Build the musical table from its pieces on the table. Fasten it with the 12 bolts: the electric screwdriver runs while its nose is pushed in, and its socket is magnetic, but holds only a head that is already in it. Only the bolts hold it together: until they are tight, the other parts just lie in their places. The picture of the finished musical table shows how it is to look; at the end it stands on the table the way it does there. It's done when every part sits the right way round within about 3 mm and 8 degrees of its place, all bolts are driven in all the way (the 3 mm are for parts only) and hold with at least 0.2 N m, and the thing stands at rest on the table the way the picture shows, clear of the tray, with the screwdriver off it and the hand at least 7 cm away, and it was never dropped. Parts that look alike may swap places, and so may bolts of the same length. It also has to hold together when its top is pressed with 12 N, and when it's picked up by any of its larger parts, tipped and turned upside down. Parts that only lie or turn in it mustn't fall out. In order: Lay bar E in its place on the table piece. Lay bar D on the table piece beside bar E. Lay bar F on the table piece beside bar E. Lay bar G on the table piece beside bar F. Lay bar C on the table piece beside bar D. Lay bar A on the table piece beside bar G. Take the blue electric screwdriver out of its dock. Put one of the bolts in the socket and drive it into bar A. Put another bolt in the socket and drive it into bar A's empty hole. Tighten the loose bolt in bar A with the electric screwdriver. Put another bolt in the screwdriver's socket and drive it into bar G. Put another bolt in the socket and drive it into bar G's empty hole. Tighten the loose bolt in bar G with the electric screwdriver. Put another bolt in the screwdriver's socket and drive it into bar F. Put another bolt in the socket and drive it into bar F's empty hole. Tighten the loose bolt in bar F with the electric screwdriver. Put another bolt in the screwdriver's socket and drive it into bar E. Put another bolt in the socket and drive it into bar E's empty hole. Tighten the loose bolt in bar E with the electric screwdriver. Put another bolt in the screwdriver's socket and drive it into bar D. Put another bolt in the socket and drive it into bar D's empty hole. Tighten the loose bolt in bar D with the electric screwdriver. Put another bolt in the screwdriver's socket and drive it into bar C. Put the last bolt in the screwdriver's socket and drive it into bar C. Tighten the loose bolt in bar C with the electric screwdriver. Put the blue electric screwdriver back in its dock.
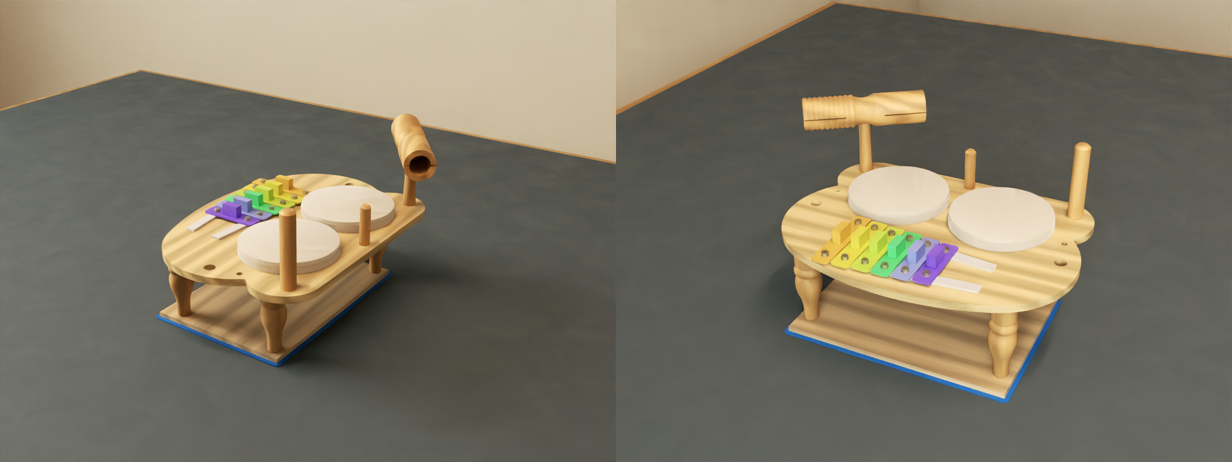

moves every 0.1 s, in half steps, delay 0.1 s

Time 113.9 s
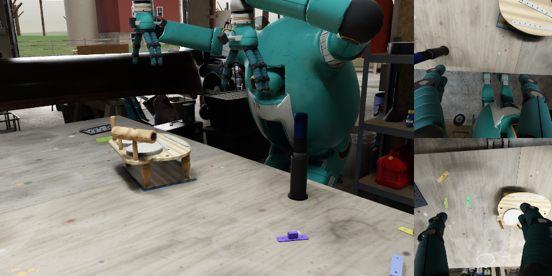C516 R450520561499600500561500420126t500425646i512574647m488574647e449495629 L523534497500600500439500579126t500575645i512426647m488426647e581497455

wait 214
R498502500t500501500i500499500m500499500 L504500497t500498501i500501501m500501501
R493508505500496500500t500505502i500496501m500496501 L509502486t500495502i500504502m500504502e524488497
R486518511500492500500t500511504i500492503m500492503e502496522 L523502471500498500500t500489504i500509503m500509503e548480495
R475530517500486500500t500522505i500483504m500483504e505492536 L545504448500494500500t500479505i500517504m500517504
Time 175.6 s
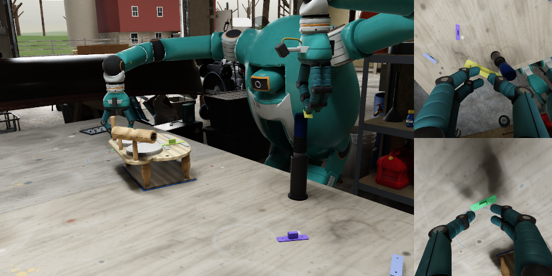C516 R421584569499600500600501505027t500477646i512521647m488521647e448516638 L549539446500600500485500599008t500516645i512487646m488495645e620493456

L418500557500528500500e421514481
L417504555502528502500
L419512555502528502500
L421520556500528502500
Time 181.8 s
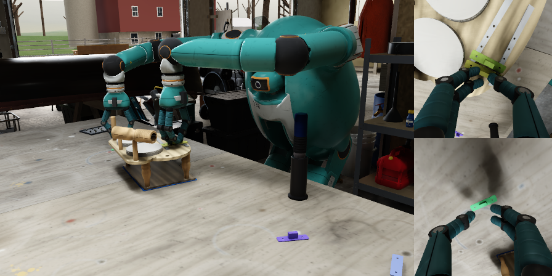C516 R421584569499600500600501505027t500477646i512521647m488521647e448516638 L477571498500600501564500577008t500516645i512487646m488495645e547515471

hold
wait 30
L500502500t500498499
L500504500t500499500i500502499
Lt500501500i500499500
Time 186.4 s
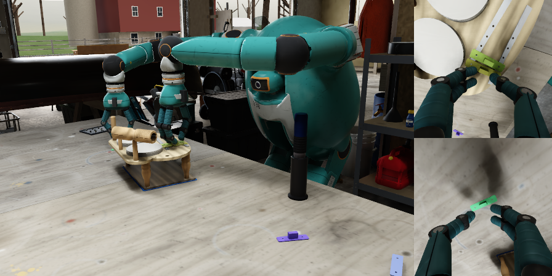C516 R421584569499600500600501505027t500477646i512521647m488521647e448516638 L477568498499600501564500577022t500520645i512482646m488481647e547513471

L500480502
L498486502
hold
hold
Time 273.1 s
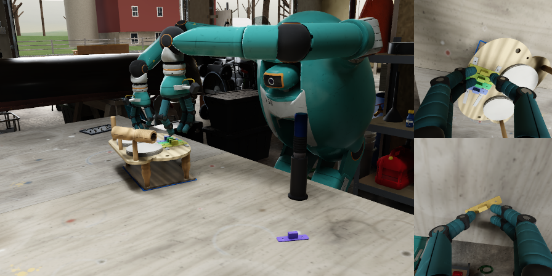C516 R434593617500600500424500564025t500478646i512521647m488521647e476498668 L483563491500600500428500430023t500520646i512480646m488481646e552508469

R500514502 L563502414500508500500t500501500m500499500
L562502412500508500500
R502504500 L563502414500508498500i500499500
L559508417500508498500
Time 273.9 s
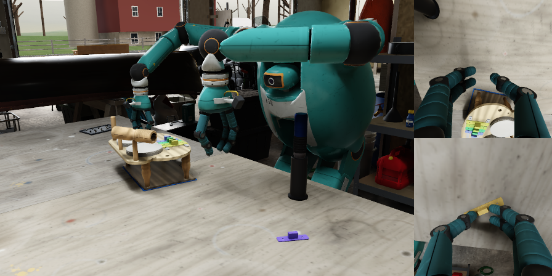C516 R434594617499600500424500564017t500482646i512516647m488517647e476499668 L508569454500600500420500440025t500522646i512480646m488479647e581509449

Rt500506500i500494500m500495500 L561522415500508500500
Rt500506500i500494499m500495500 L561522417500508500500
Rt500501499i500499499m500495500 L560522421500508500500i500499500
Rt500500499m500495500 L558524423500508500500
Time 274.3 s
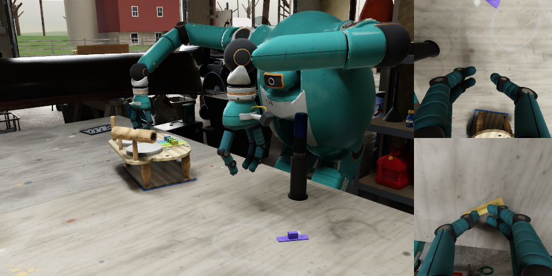C516 R434594617499600500424500564011t500485646i512515647m488511647e476499668 L522574435500600500417500445026t500522646i512479646m488479647e594510445

Rm500495500 L557524426500508500500
Rm500495500 L558524421500508500500
Rm500497500 L557524417498508500500t500501500i500499500m500499500
Rt500504499i500497499m500499499 L551526427498508500500
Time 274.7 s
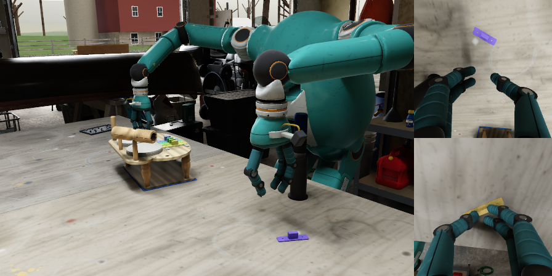C516 R434594617499600500424500564009t500485645i512515647m488507647e476499668 L533578420500600500414500449026t500522646i512479646m488479647e603511444

Rt500505498i500495498m500498498 L540524443500506500500
L524520467
L507514486
Ri500495499 L499508496
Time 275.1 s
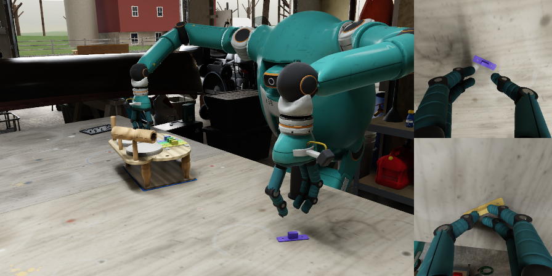C516 R434594617499600500424500564007t500486645i512515646m488505645e475499668 L538583412500600501412500452028t500523646i512478646m488478647e605513444

Rt500504499 L500504500
hold
hold
hold
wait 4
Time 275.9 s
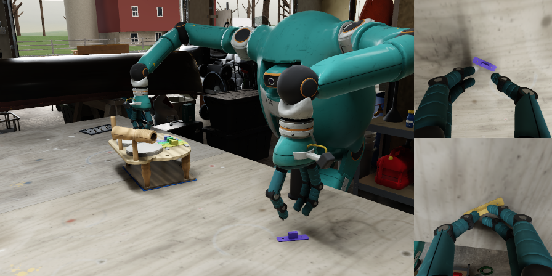C516 R434594617499600500424499564007t500486645i512515647m488505645e476499668 L539583412500600500412500452028t500523646i512478646m488478647e605513444

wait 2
R500496502
R500488500500502500500
R500472492500510500500
R506456478500520500500i500494498
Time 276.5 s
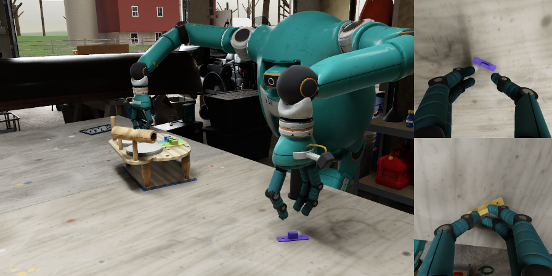C516 R434590616500600500427500568007t500486645i512515647m488505645e476498668 L538583412500600500412500452028t500523646i512478646m488478647e605513444

R514452458500530500500
R524458438500540500500
R530466423500546500500
R530468415500548498500
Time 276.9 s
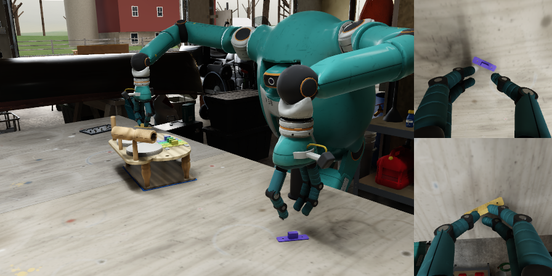C516 R439582604499600500447500585007t500486645i512515647m488505645e474498665 L538583412500600500412500452028t500523646i512478646m488478647e605513444

R532470412500548498500
R534472412500548500500
R532472412500548500500
R527470411500548500500e467518437
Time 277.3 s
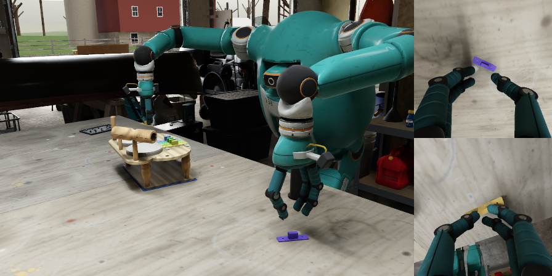C516 R445575585500600500481500598007t500486645i512515647m488505645e467504655 L538583412500600500412500452028t500523646i512478646m488478647e605513444

R527470411500548500500 Le498492498
R529470411500548500500
R532470412500548500500
R534474414500546498500 L500502500
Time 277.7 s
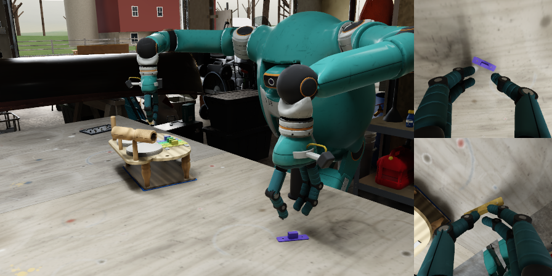C516 R453568563500600500521500598007t500486645i512515647m488505645e461507639 L538583412500600500412500452028t500523646i512478646m488478647e605512444

R534476414500546500500
R536482413500548500500
R537486411498548500500
R537490407498548500500
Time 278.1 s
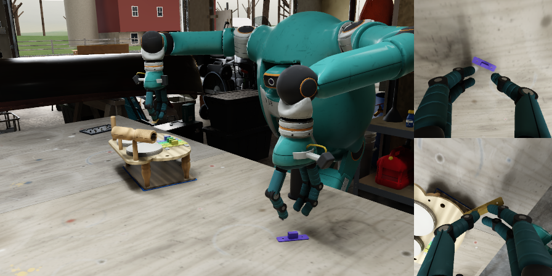C516 R461564543500600499554501584007t500486645i512515647m488505645e458510621 L538583412500600500412500452028t500523646i512478646m488478647e605512444

R536496405500548500500
R536500403500548500500
R534498404500548500500e517498403
R535498408500546500500
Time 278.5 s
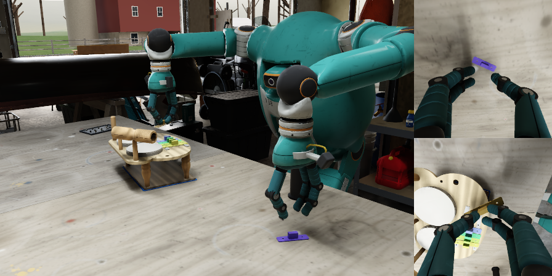C516 R468563522500600500581500559007t500486645i512515647m488505645e460511599 L538583412500600500412500452028t500523646i512478646m488478647e605512444

R535496408498546500500
R535496408498548500500
R531496410498546500500
R528500415498544502500
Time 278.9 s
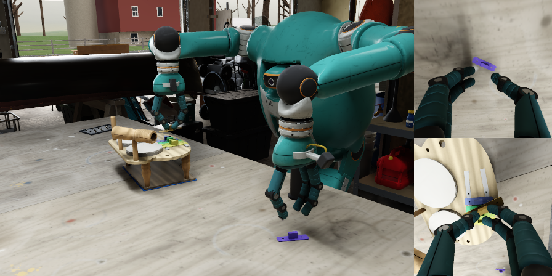C516 R475563502500600500596500527006t500486645i512515647m488505645e468511579 L538583412500600500412500452028t500523646i512478646m488478647e605512444

R521506431500538502500
R515512450500526500500
R509514472498514500500
R504512489
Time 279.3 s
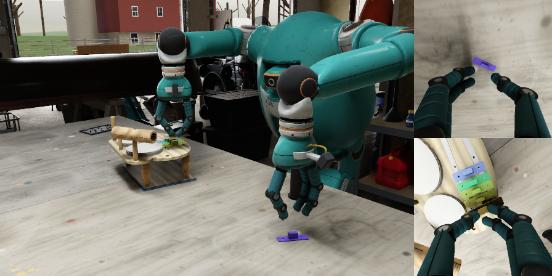C516 R478565492499600500599501510006t500486645i512515647m488505645e475511567 L538583412500600500412500452028t500523646i512478646m488478647e605512444

R500508498
Rt500503499
hold
hold
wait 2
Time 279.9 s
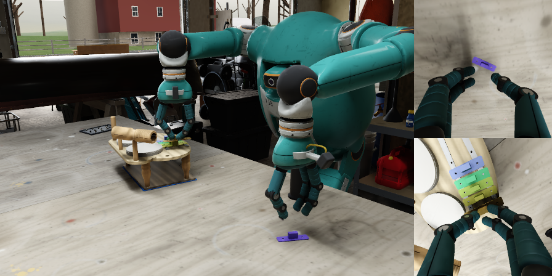C516 R478566492499600499599501511007t500486645i512515647m488505645e475511567 L538583412500600500412500452028t500523646i512478646m488478647e605512444

hold
hold
hold
R500500500500502500500
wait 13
Ri500493497
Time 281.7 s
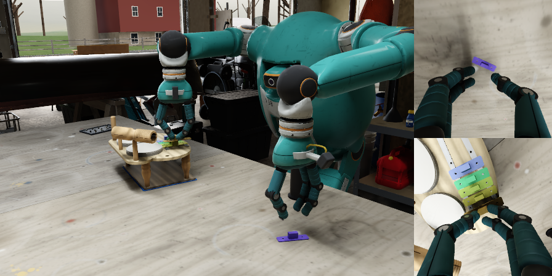C516 R478566492499600499600501510007t500486645i512515647m488505645e475512567 L538583412500600500412500452028t500523646i512478646m488478647e605512444

hold
Ri500494498
hold
hold
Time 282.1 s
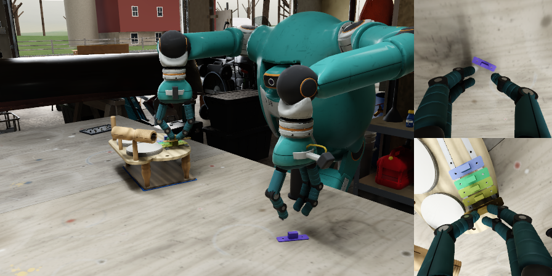C516 R478566492499600499600501510007t500486645i512515647m488505645e475511567 L538583412500600500412500452028t500523646i512478646m488478647e605512444

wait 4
R500502500
R500506502500502500500
R498510502500504500500
R498516502500506500500
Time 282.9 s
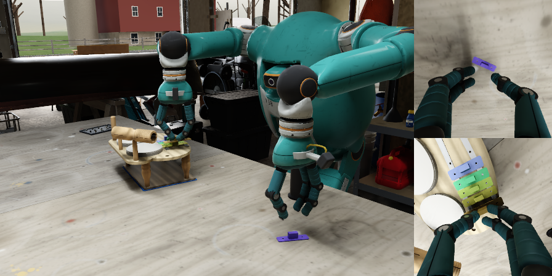C516 R478568493499600499600501508007t500486645i512515647m488505645e475512568 L538583412500600500412500452028t500523646i512478646m488478647e605512444

R498518502500506500500
R500516500500504500500
R500510500
R500506500
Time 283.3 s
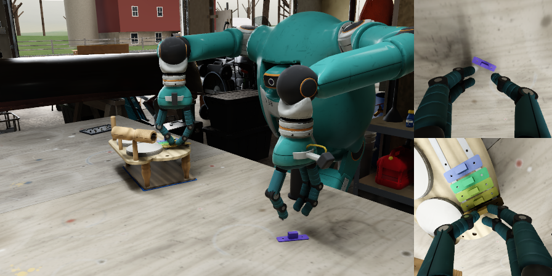C516 R478571493499600499600501505007t500486645i512515647m488505645e475514568 L538583412500600500412500452028t500523646i512478646m488478647e605512444

hold
hold
R500500502
hold
R500500500
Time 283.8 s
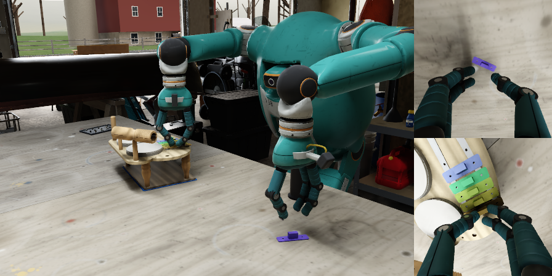C516 R478571493499600499600501505007t500486645i512515647m488505645e475514568 L538583412500600500412500452028t500523646i512478646m488478647e605512444

hold
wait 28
R498498500500498500500
hold
R498498500500498500500
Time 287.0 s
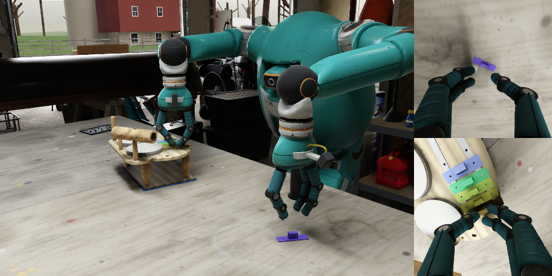C516 R478571493499600499600501506007t500486645i512515647m488505645e475514568 L538583412500600500412500452028t500523646i512478646m488478647e605512444

hold
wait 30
R502500500
R502500500500498500500
R502500500
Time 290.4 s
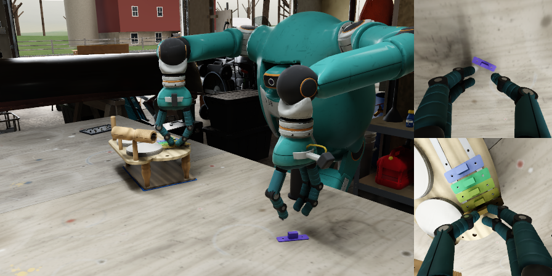C516 R478570493499600499600501507007t500486645i512515647m488505645e475514568 L538583412500600500412500452028t500523646i512478646m488478647e605512444

hold
hold
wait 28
R500504500
Rt500502499i500497499
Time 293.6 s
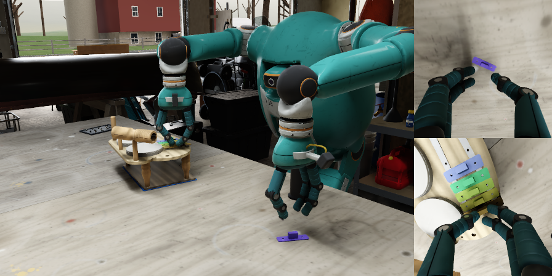C516 R478571493499600499600501508007t500486645i512515647m488505645e475514568 L538583412500600500412500452028t500523646i512478646m488478647e605512444

R500504500t500500501i500499500
Rt500498500i500502500m500502500
Rt500497500i500503500m500503500
Rt500496499i500504500m500505500
Rt500495500i500506500m500510501
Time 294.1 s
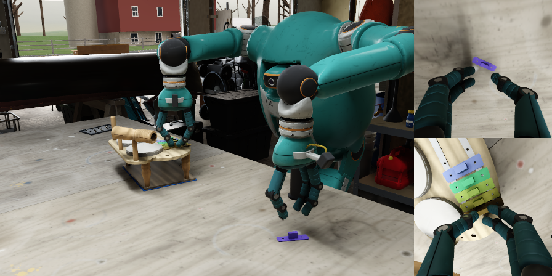C516 R478571493499600499600501508011t500484646i512516646m488507645e475514568 L538583412500600500412500452028t500523646i512478646m488478647e605512444

Ri500506500m500510501
Rt500499500i500506500m500509501
R500498500m500505501
R500496500m500503501
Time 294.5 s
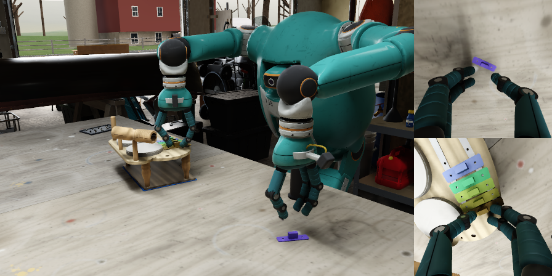C516 R478571493499600499600501508022t500480645i512522646m488517646e475514568 L538583412500600500412500452028t500523646i512478646m488478647e605512444

R500488500i500500501
R500480500i500496500
R500474500
R500474498
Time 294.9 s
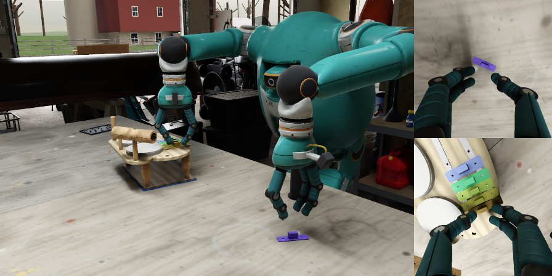C516 R478567493499600499600501508022t500480645i512521647m488518647e475512568 L538583412500600500412500452028t500523646i512478646m488478647e605512444

R500478498
R500484500i500499500
R500492502
hold
